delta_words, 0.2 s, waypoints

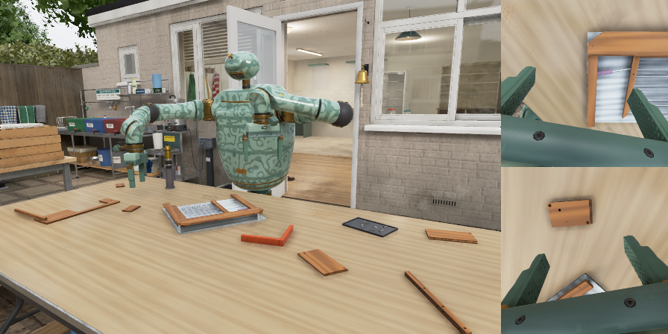R -458 311 1353, 0 100 0, 8 0 100, 89. L 40 201 1217, 0 100 0, -98 0 -19, 110. Base. Camera 1182, 0 19 98, 100 2 0

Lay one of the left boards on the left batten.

R left 21 down 31 near 15 cw 7 close 3 L right 0 B500500500
